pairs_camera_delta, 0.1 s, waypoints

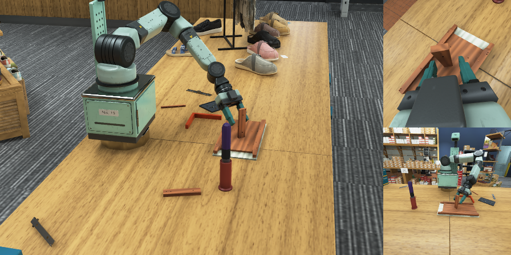R 186 -28 1976, 39 87 -30, -86 22 -46, 55. Camera 901, -1 -90 -43

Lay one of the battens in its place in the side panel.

position x=+0 y=+2 z=+4 rotation rx=-5.1 ry=+1.5 rz=-3.0
